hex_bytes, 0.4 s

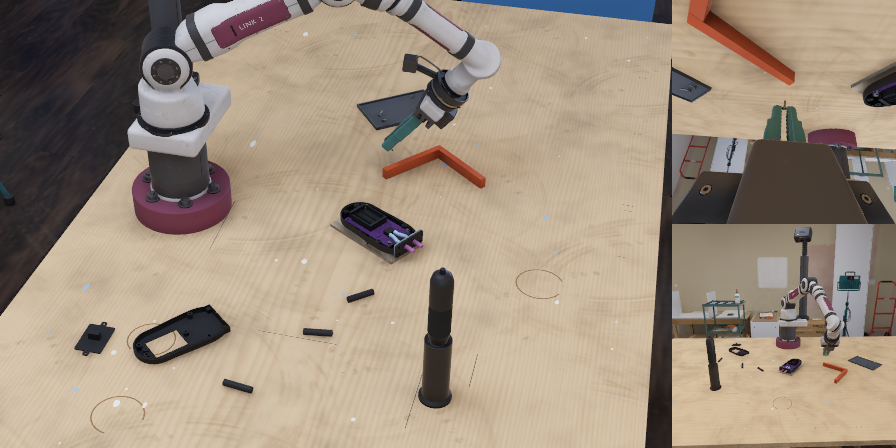R 87 1085 1674, -59 78 20, -32 1 -95, 6. Camera 1160, -1 60 80, 100 1 0

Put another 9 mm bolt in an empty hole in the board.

7F098C7DFBA7683BE2FFE
